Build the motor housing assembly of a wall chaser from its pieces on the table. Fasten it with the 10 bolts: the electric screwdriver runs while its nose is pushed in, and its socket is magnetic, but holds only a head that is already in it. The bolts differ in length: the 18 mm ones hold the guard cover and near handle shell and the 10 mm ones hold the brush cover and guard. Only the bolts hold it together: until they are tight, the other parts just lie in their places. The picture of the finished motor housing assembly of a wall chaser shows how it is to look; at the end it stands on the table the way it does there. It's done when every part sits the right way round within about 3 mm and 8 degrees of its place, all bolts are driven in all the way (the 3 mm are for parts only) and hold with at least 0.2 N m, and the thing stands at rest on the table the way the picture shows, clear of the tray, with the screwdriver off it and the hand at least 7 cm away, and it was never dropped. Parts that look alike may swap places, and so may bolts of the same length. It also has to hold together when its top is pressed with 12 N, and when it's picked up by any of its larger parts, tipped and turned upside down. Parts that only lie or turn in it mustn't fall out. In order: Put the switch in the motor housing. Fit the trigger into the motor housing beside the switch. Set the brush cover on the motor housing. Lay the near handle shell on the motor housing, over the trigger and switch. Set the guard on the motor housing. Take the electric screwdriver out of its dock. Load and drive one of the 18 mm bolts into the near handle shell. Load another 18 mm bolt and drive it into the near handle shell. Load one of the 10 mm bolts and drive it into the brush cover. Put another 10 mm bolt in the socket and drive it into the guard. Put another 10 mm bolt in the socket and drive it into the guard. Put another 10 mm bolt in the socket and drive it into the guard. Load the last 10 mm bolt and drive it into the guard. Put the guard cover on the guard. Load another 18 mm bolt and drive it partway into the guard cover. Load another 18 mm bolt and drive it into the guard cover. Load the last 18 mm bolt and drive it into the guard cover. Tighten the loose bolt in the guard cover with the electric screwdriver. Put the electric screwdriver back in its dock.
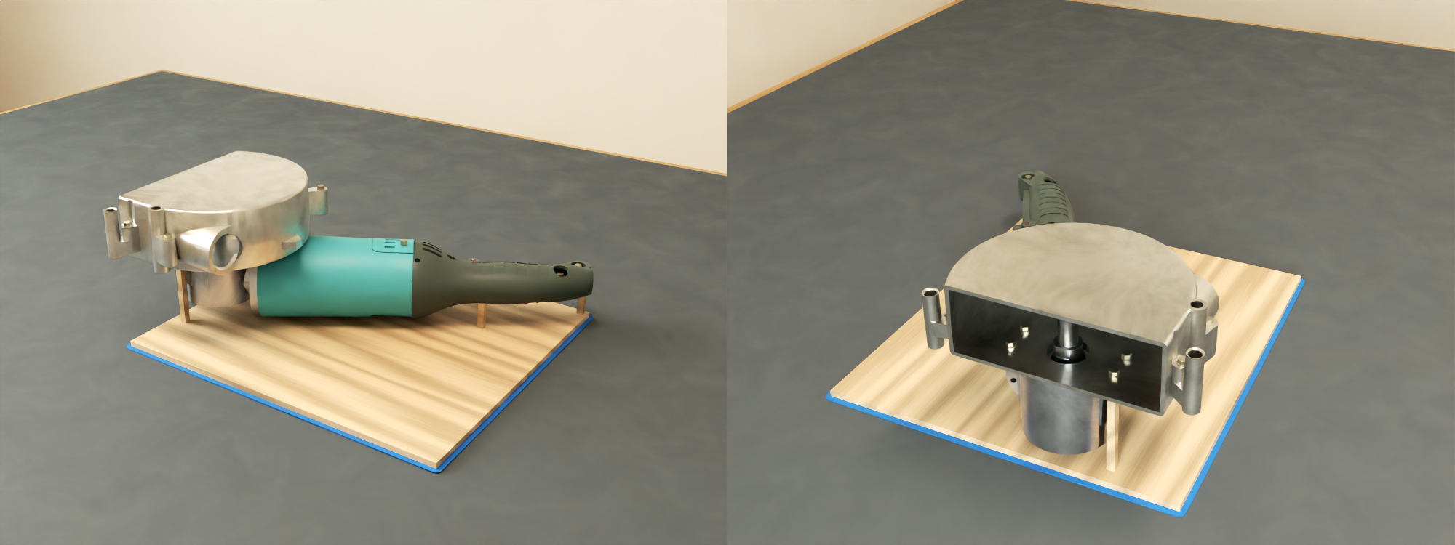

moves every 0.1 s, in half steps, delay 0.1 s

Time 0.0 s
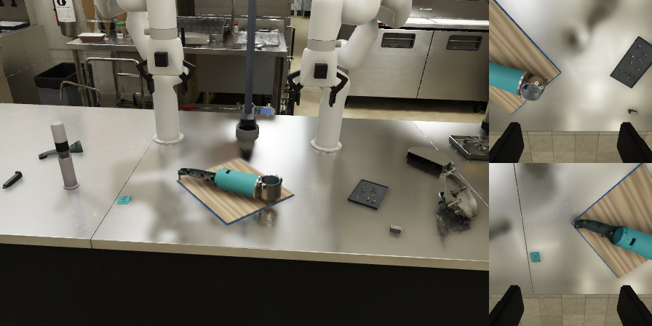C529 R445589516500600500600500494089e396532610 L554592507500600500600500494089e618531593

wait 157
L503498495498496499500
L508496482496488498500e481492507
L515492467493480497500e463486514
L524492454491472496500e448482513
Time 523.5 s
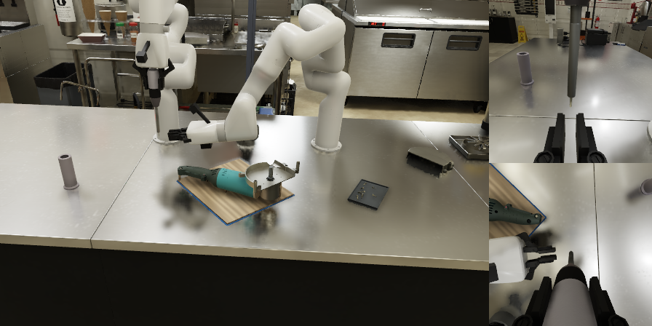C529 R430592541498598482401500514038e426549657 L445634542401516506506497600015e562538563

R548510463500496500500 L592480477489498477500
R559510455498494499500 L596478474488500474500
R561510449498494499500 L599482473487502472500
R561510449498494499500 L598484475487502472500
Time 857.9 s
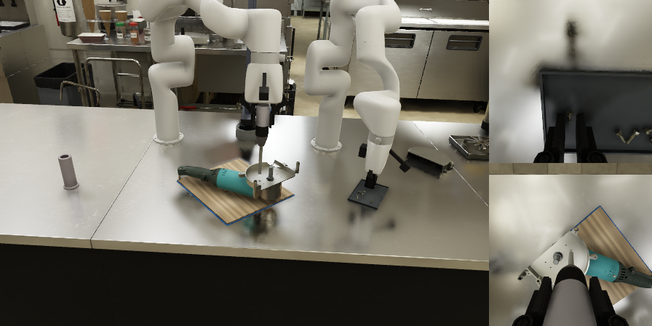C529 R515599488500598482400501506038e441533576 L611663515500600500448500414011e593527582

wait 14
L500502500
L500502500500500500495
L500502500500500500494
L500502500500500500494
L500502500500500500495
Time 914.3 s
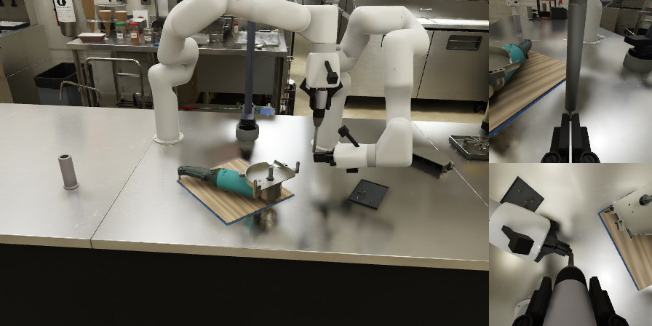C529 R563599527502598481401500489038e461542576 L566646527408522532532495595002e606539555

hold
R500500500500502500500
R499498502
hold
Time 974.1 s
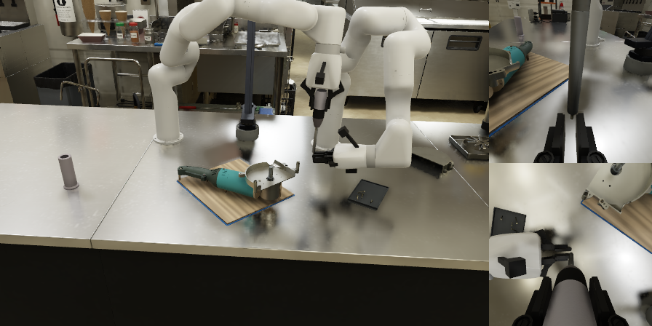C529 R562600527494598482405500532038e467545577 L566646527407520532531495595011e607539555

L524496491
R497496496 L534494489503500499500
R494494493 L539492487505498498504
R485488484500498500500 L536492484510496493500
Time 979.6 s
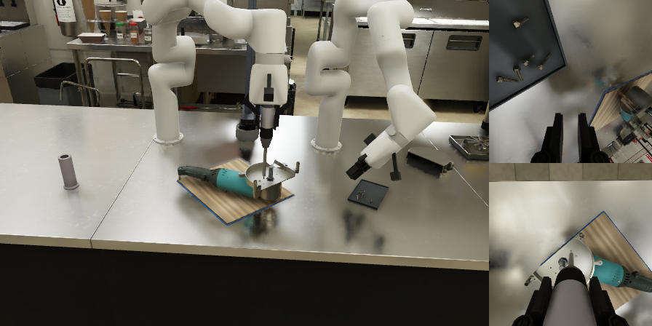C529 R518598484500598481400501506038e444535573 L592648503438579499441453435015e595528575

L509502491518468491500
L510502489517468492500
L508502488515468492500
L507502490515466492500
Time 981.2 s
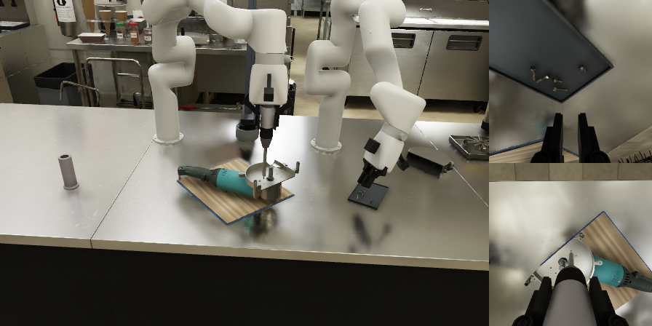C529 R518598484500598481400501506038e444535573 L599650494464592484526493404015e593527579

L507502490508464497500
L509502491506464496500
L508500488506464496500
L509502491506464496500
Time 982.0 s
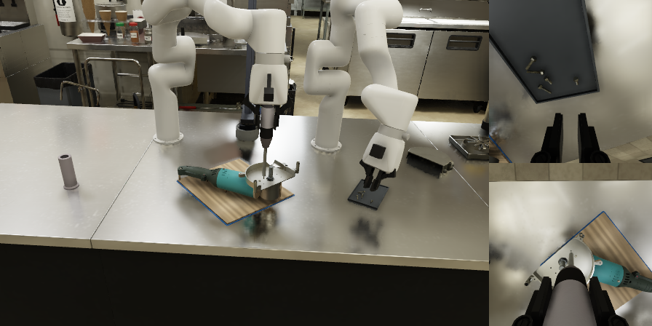C529 R518598484500598481400501506038e444535573 L602650490478595477571500430015e592527579

L504520495501482498500
L504522495501488498500
L500522500
L500516500
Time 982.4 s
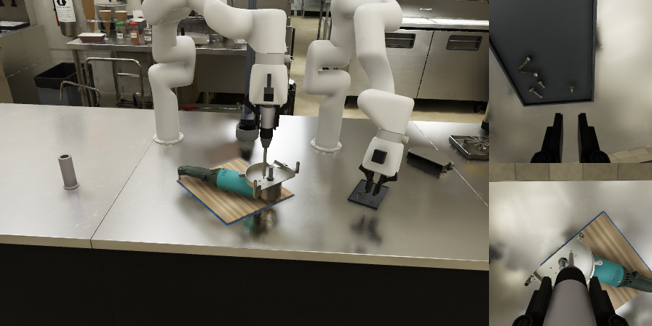C529 R518598484500598481400501506038e444535573 L603655489481595476579500439015e592528575

L500510500
hold
hold
hold
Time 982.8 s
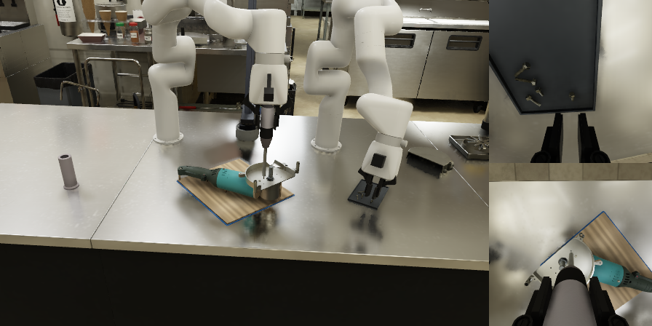C529 R518598484500598481400501506038e444535573 L603656489481595476579500438015e592529573

hold
hold
hold
hold
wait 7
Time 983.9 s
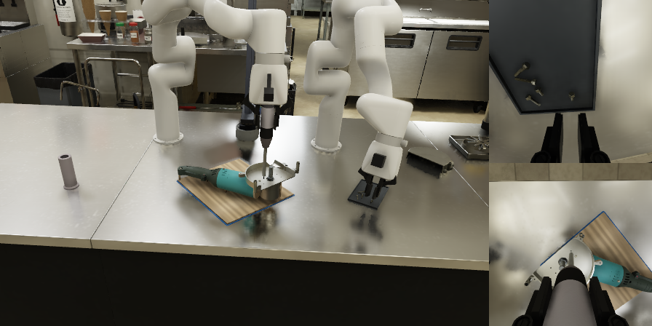C529 R518598484500598481400501506038e444535573 L603656489481595476579500438015e592529573

hold
hold
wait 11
R500500500
R501502498
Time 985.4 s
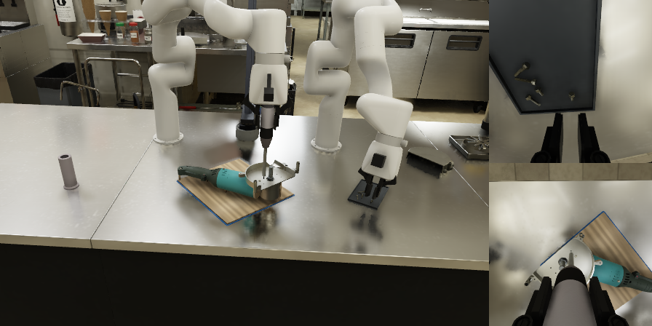C529 R518599484500598481400501506038e444535573 L603656489481595476579500438015e592529573

R501504498
R501506498
R500506500
R500508500
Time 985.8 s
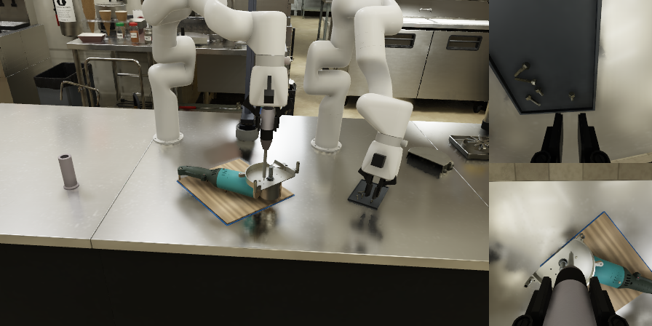C529 R518600483500598481400501506038e445535573 L603656489481595476579500438015e592529573

R500508500
R500506500
R500506500
R500504500
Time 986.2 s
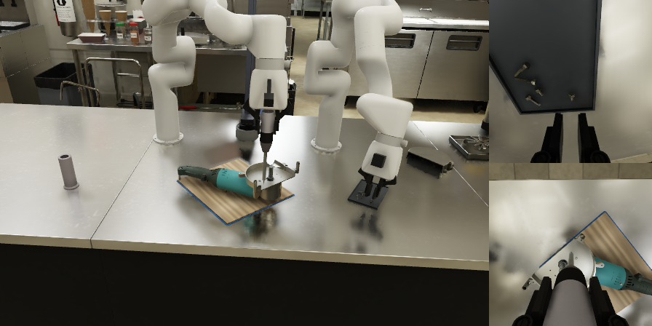C529 R518602483500598481400501506038e445535573 L603656489481595476579500438015e592529573

R500504500
R500504500
R500504500
R500506500
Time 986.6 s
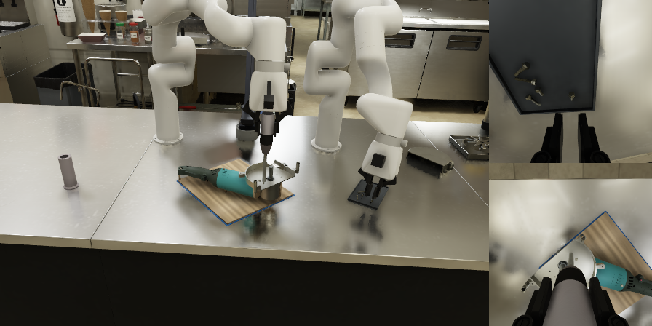C529 R518604483500598481400501506038e445535573 L603656489481595476579500438015e592529573

R500508500
R499508502
R500498500
hold
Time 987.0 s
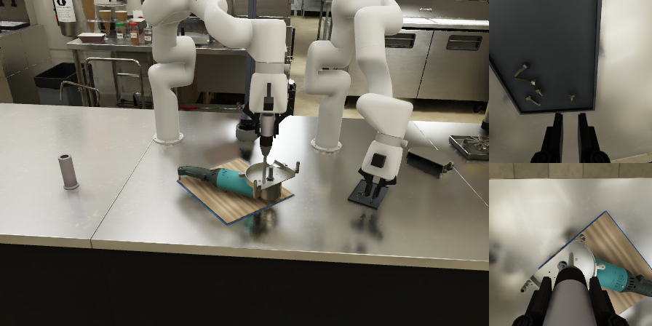C529 R518604483500598481400501506038e445535573 L603656489481595476579500438015e592529573

R500498500
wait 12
R500502500
R499506502
R499510502
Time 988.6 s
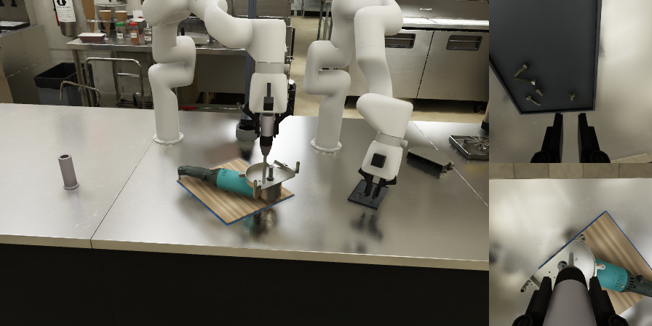C529 R518604483500598481400501506038e445535572 L603656489481595476579500438015e592529573

R499512502
R499512502
R499512502
R499514502
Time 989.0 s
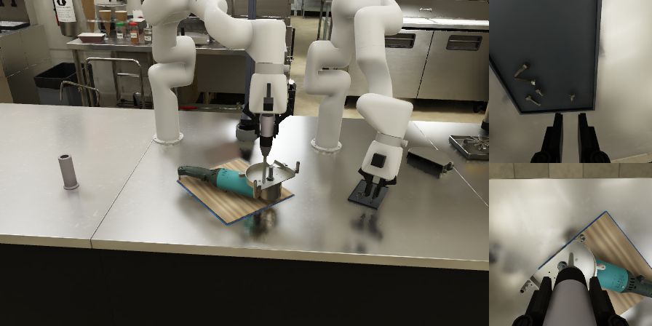C529 R518605484500598480400501506038e444535573 L603656489481595476579500438015e592529573

hold
R499514502
R499514502
hold
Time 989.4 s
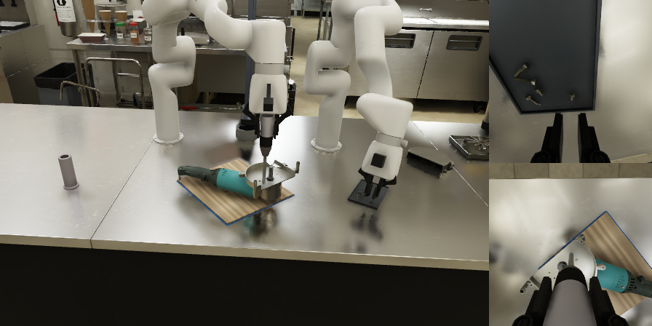C529 R518605484500598480400501506038e444535573 L603656489481595476579500438015e592529573

R497514501
R497516501
hold
R499514502
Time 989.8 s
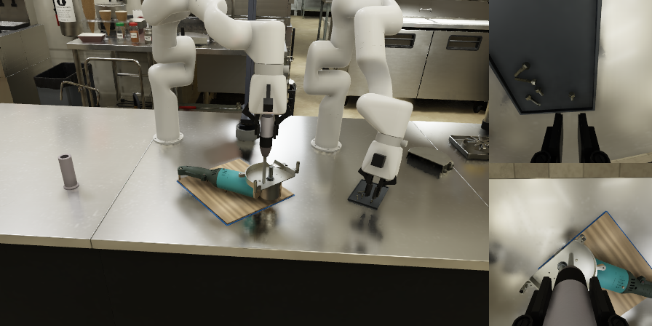C529 R518605484500598480400501506038e444535573 L603656489481595476579500438015e592529573

hold
R499516502
hold
hold
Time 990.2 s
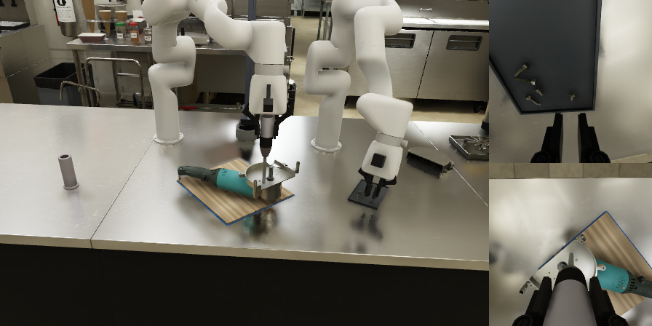C529 R518606484500598480400501506038e444535573 L603656489481595476579500438015e592529573

hold
hold
R499516502
hold
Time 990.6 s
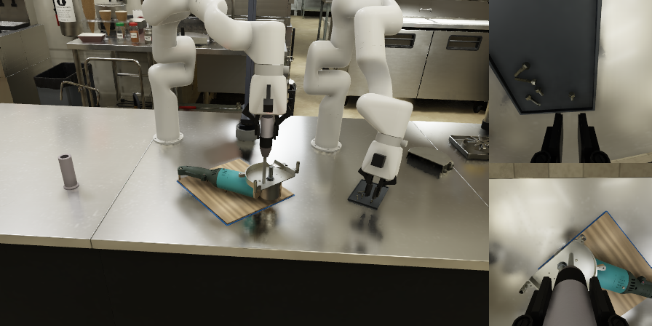C529 R518606484500598480400501506038e444535573 L603656489481595476579500438015e592529573

hold
hold
hold
R499516502
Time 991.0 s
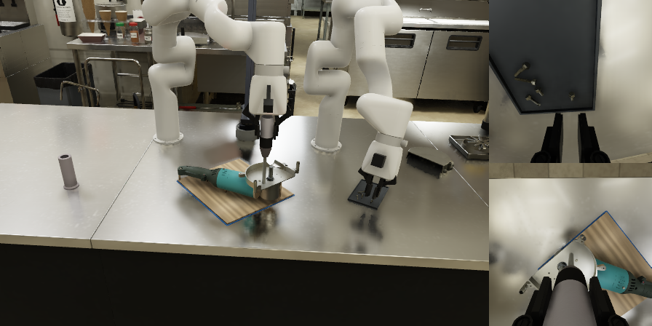C529 R518606484500598480400501506038e445535573 L603656489481595476579500438015e592529573

hold
hold
hold
R497516501
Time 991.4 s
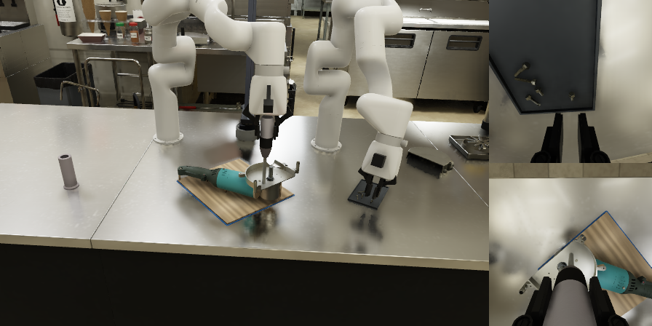C529 R518606484500598480400501506038e445535573 L603656489481595476579500438015e592529573

hold
hold
hold
R499516502
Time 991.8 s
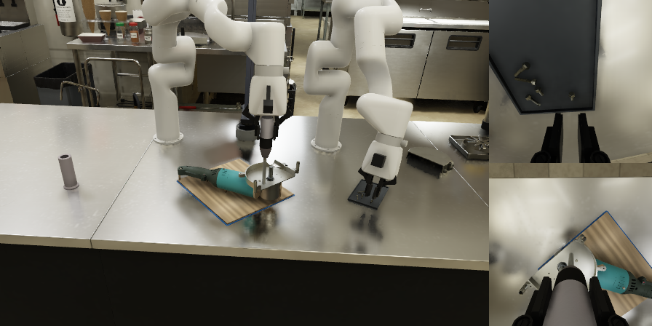C529 R518606483500598480400501506038e444535573 L603656489481595476579500438015e592529573

hold
hold
R499516502500500500500
hold
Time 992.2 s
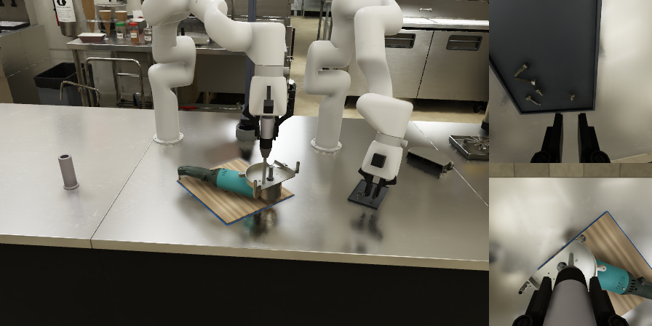C529 R518606483500598480400501506038e444535573 L603656489481595476579500438015e592529573

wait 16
R497514501
R496512503
R497508501
R499504502
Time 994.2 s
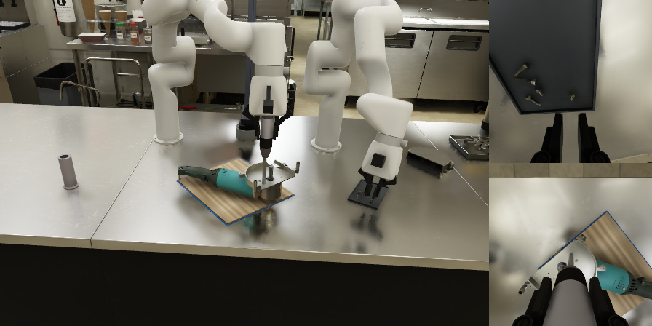C529 R518606484500598480400501506038e444535573 L603656489481595476579500438015e592529573

R499500502
R499494502
R499486502
R499476502
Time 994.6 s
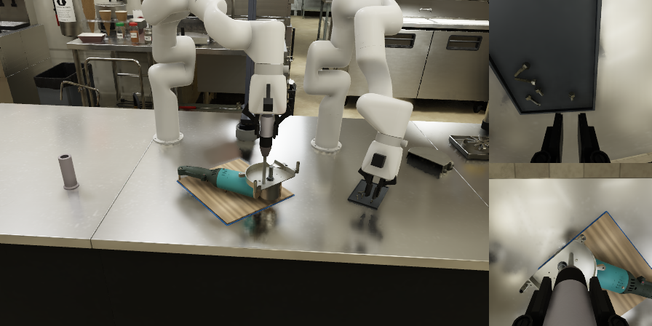C529 R518605484500598480400501506038e444535573 L603656489481595476579500438015e592529573

R500466500
R501466498
R500480500
R500486500
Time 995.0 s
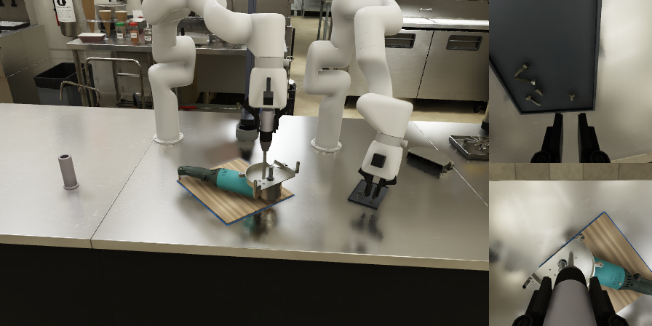C529 R518600484500598481400501506038e444535573 L603656489481595476579500438015e592529573

R501488498
hold
R500498500
hold
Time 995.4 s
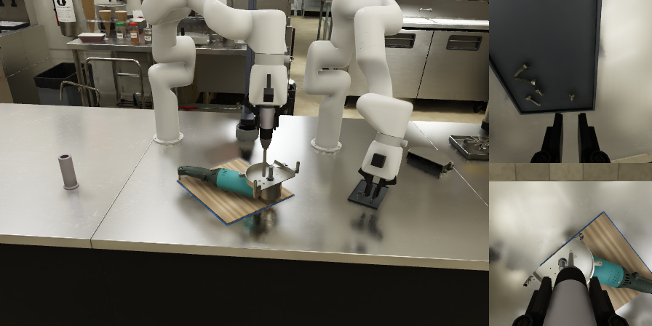C529 R518599484500598480400501506038e444535573 L603656489481595476579500438015e592529573

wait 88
L500502500
L500502500500498500496
L501506498500496500500
L501508498500494500500
L501510498500494500507
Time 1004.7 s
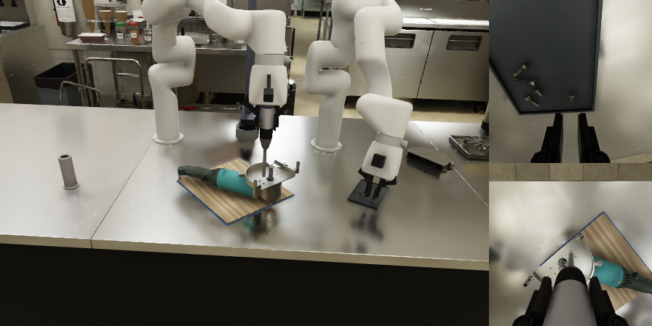C529 R518599484500598480400501506038e444535573 L603657489482595476580500440011e592529572

L503508499500492500500
L503510499500494500500
L500510500
L500510500500498500500
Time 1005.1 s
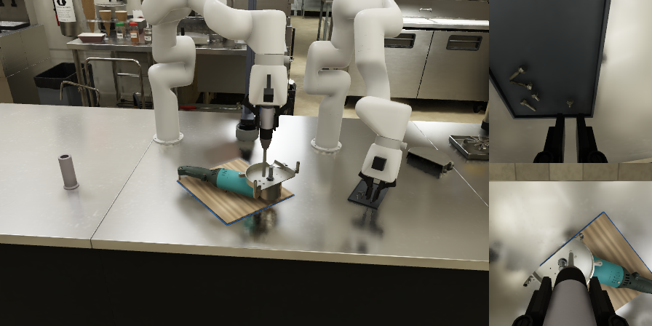C529 R518599484500598480400501506038e444535573 L604659488483595475583500444012e592530570

L500510500
L500508500
L498506499
L501504498
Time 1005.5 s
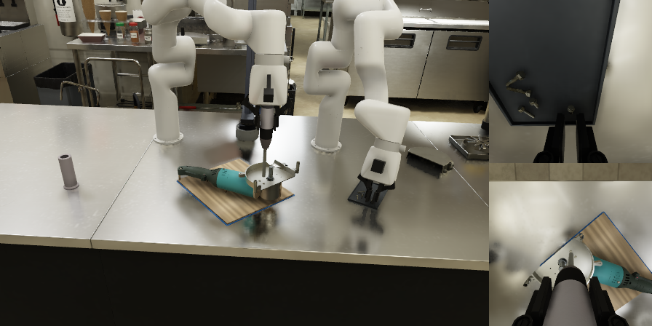C529 R518599484500598480400501506038e444535573 L604661488483595475583500444012e592530569

L500506500
L501506498
hold
L500500500
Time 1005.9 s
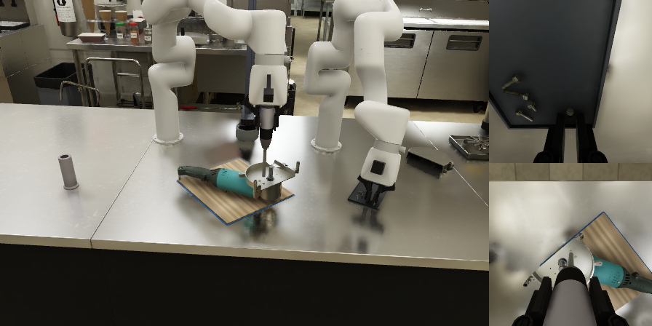C529 R518599484500598480400501506038e444535573 L604662488483595475583500444012e592530568

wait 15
L500502500500500500494
L500502500500500500494
L500502500500500500494
hold
hold
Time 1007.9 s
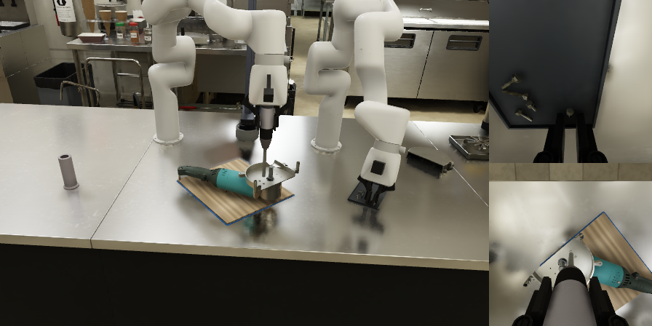C529 R518599484500598480400501506038e444535573 L604662488483595475583500444011e592530568

hold
L500500500500500500494
hold
hold
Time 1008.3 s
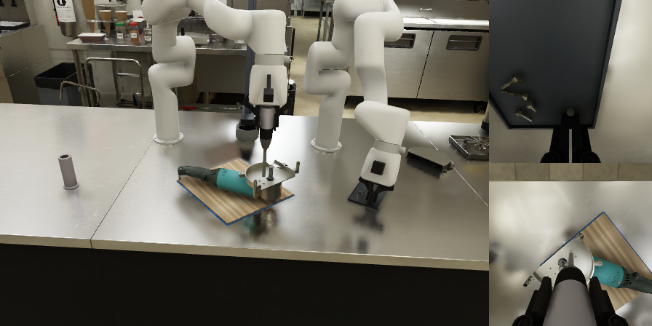C529 R518599484500598480400501506038e444535573 L604662488483595475583500444002e592530568

hold
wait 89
R503488504 L500496500
R507478508500498500500 L500490500
R517464515500496500500 L499480502498504499500
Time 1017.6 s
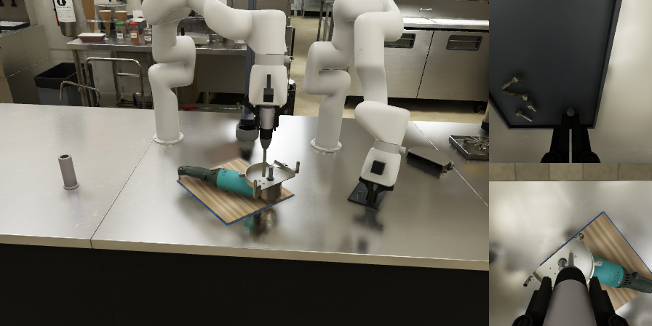C529 R518598484500598481400501506038e444535574 L604662488483595475583500444002e592530569

R526458525500496500500 L498476504498510499500
R540458538500492500500 L496474505497516501500
R551464548500490500500 L494478508499524502500
R560480557500488500500 L493482510497530501500
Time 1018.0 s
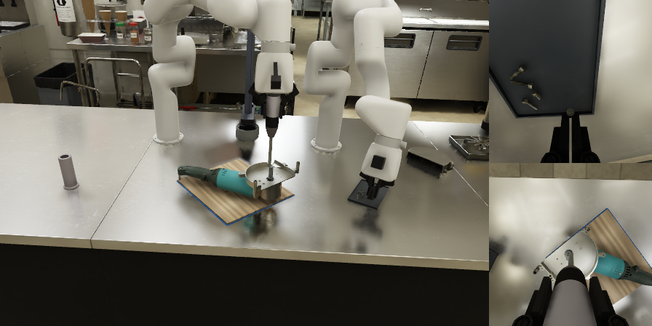C529 R524590490501598481400501501038e446535575 L603657489481595475578499437002e592528574

R566496562500488500500 L492488512496536500500
R569512565502486501500 L491496514496536500500
R570518568500486500500 L490496511496536500500
R569518565498486499500 L490494511496538500500
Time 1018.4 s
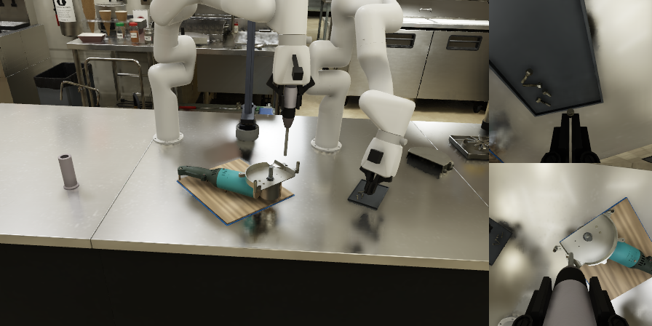C529 R538591503502598481400501492038e450535577 L601655492475594478560497420002e592528576

R570520568500486500500 L492494512493538501500
R568524567500486500500 L494496513493536501500
R567524564500486500500 L491498514495536502500
R562522557500488500500 L490496511492538503500
